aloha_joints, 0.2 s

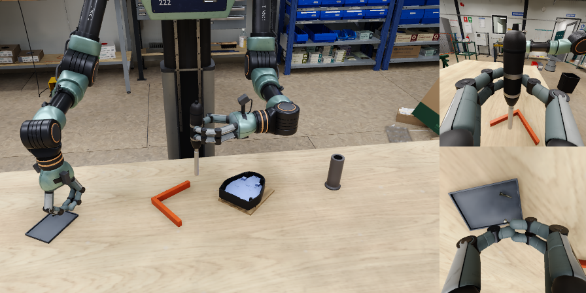R joints 19 18 67 22 -86 -149, 513 -372 35, 1 7 -100, -79 62 3, 0, tips 0 -6 128, 12 4 130, -12 4 130. L joints 12 -3 77 87 -85 0, 504 -17 251, 9 -100 -1, -100 -9 2, 25, tips 0 21 145, 12 -21 145, -12 -21 146. Torso joints 807. Base. Camera 1353 -85 720, -84 12 -52, 14 99 0
[0.207, -0.048, 1.347, 1.523, -1.475, -0.004, 0.19, 0.000, 0.021, 0.145, 0.012, -0.021, 0.145, -0.012, -0.021, 0.146, 0.328, 0.323, 1.164, 0.376, -1.505, -2.604, 0.00, 0.000, -0.006, 0.128, 0.012, 0.004, 0.130, -0.012, 0.004, 0.130, 0.807, 0.000, 0.000, 0.000]

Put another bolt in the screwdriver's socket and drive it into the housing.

[0.206, -0.047, 1.342, 1.542, -1.484, -0.016, 0.08, 0.000, -0.007, 0.133, 0.012, 0.002, 0.136, -0.012, 0.002, 0.137, 0.274, 0.355, 1.233, 0.540, -1.497, -2.382, 0.00, 0.000, -0.004, 0.127, 0.012, 0.003, 0.129, -0.012, 0.003, 0.129, 0.807, 0.000, 0.000, 0.000]
